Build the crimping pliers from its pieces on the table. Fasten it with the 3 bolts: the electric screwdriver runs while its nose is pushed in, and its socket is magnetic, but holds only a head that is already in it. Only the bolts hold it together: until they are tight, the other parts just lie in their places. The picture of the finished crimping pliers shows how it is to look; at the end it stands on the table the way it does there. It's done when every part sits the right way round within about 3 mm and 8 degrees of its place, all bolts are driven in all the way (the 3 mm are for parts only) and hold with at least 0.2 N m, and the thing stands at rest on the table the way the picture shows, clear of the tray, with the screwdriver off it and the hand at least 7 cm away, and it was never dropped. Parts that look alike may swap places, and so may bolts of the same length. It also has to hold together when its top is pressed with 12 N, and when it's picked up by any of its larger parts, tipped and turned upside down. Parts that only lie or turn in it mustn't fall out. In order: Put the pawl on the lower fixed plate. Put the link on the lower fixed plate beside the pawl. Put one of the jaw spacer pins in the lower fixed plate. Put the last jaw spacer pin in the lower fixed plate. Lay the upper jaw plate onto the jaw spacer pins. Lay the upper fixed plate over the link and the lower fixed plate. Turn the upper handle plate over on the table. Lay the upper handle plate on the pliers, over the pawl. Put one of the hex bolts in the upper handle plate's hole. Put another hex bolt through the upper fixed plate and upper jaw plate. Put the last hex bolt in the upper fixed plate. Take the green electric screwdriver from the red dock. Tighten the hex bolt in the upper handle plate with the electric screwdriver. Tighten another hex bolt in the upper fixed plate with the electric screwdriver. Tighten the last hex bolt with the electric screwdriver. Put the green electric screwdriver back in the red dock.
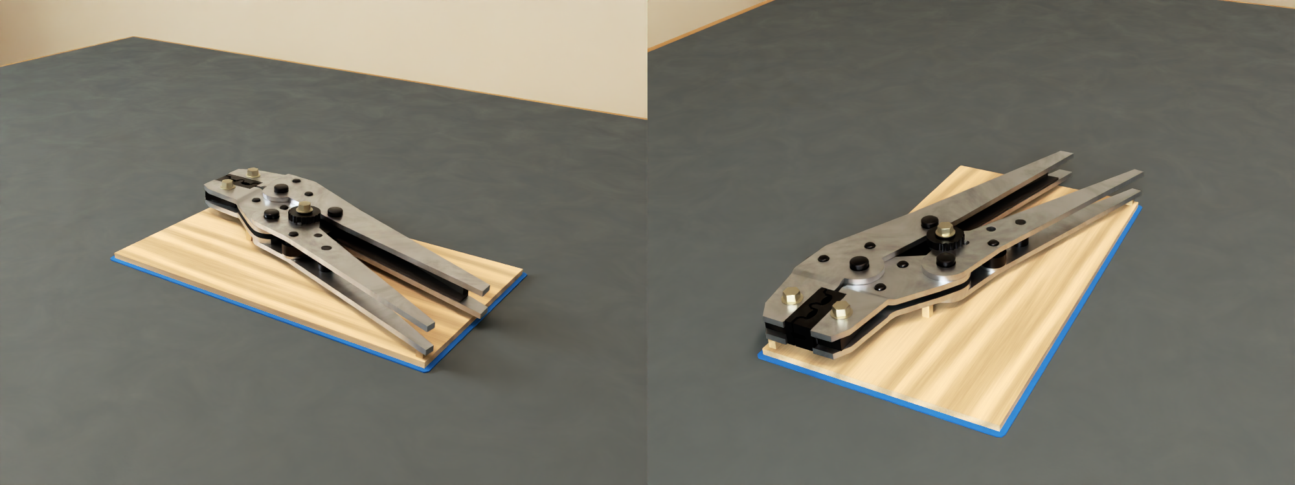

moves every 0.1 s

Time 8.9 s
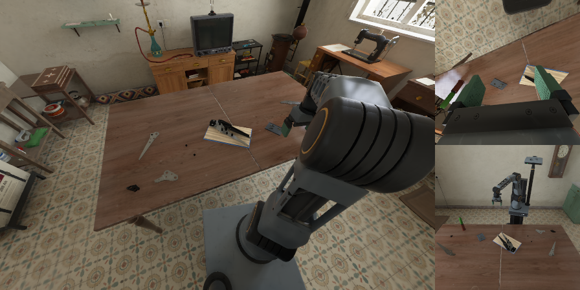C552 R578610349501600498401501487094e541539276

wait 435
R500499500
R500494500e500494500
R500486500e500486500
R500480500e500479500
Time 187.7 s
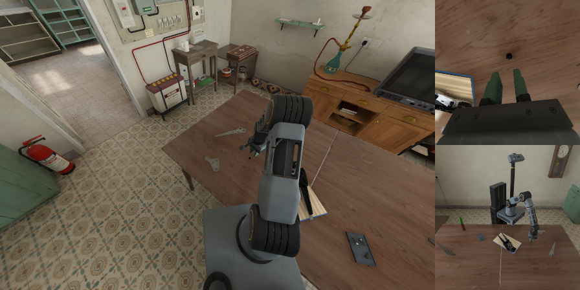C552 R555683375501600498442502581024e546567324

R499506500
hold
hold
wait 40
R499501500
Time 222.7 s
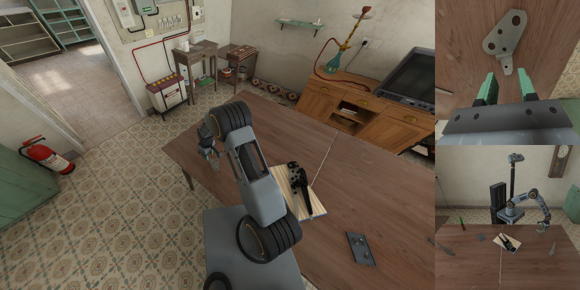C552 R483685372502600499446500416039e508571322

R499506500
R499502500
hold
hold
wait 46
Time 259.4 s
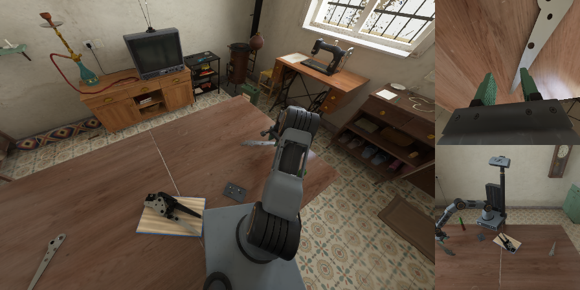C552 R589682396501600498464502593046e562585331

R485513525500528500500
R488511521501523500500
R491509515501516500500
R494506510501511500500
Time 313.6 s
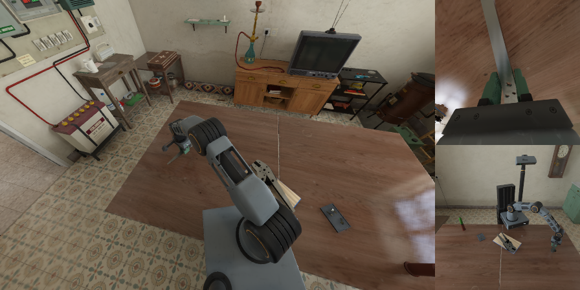C552 R449681379501600500422501562027e492587322

R498490481500476499500
R498495477500472499500
R498498475500469500500
R498499474500468500500
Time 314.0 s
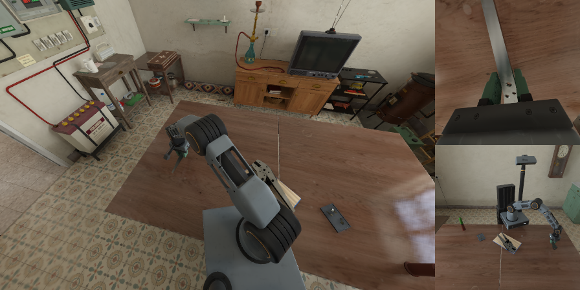C552 R448679370501600500403501525027e491580318

R498499473499468500500
R498499473499468500500
R498500474500468500500
R497501474500468500500
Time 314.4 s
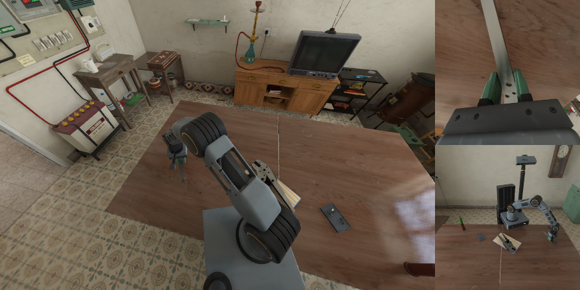C552 R446679359502600499402502478027e490574313

R497501474500467500500
R497500474500468500500
R497500474500468500500
R496500473500468500500
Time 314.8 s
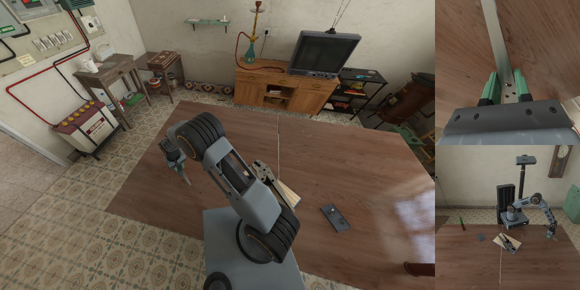C552 R445680348502600500423501436027e489570308

R496500472499468500500
R497500472500468500500
R498500473500468500500
R499499474500467500500
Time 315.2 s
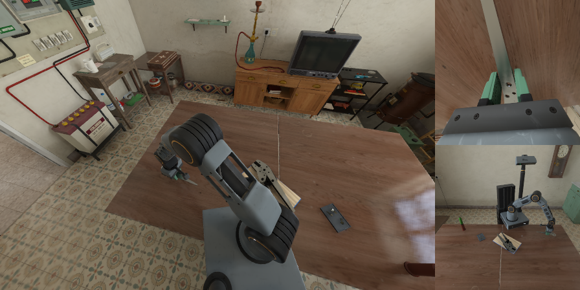C552 R443680336502600500460501408027e488567302

R499498475499468500500
R498499474499468500500
R498500474500468500500
R498500474500468500500
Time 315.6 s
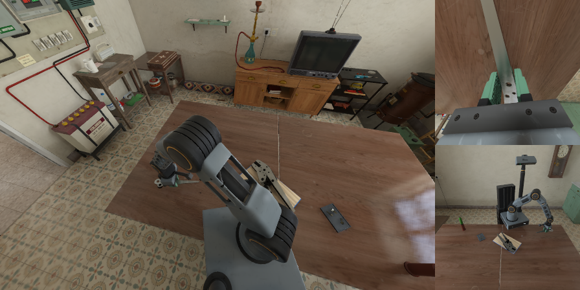C552 R442680325503600500507500400027e487564297

R498500474500468500500
R497500473499468500500
R497501472499468500500
R497501472500468500500
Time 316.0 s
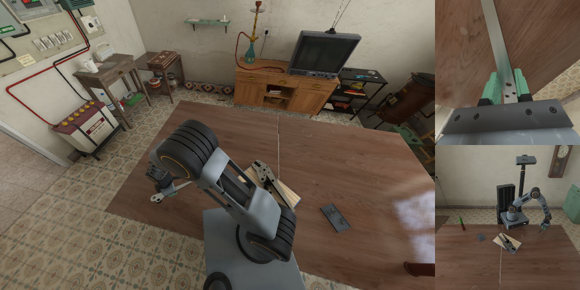C552 R441681313503600500551498414027e485563291

R497500473500467500500
R497499474499467500500
R496499474499468500500
R497500474500469500500
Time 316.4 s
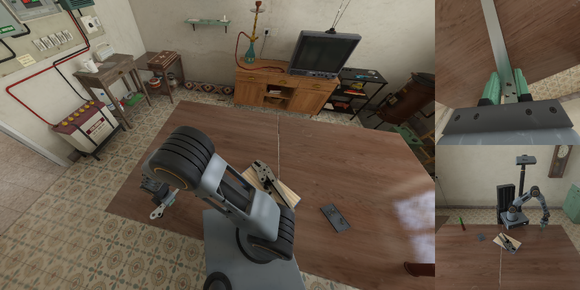C552 R440681302503600501585498447027e484561286

R497501474500470500500
R497504478500473500500
R498508481499477500500
R499512486499483500500
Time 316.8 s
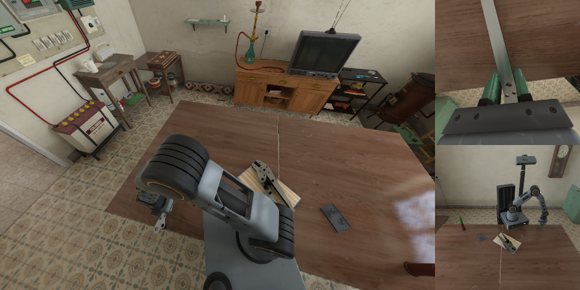C552 R439683293503600501598497482027e482562281

R499513491500488501500
R499513495
R500512498500498500500
R500509500
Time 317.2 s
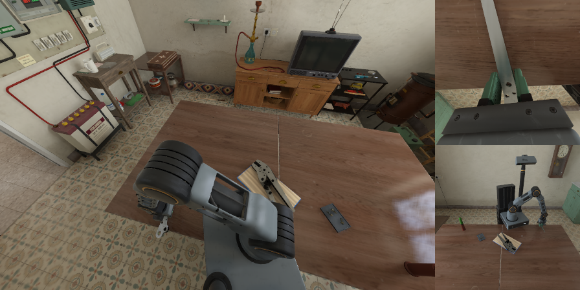C552 R439689291503600502599497490027e478565280

R500506500
hold
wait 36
R500500501
R501501502499500500500
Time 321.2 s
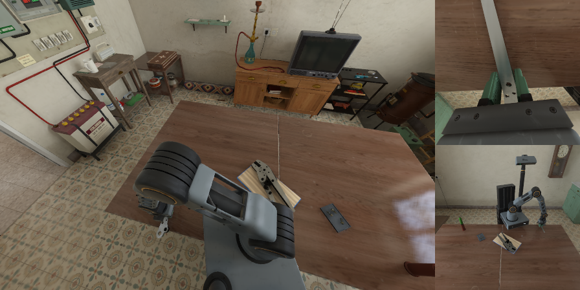C552 R439690291503600502599498489027e477566280

R501503503
R502506504
R502508505
R502508505
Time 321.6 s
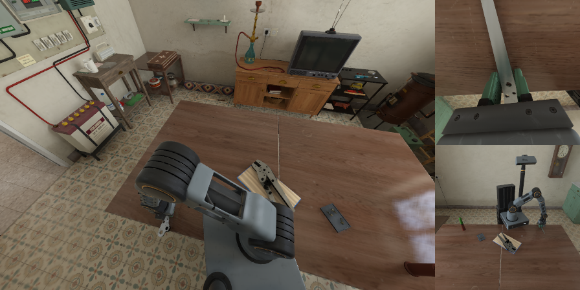C552 R439692293503600501599497489027e476568282

R502508504499500499500
R501507502
R500506501
hold
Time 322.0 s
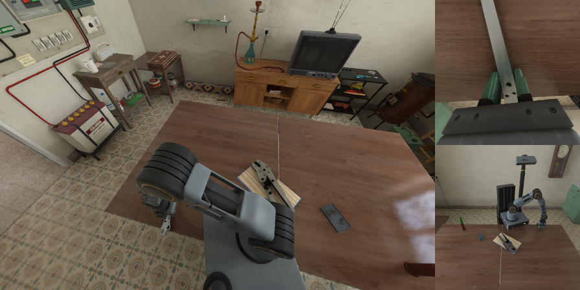C552 R440696294504600500599496489027e475571283

R501502500500500500515
R501501500500500500511
hold
hold
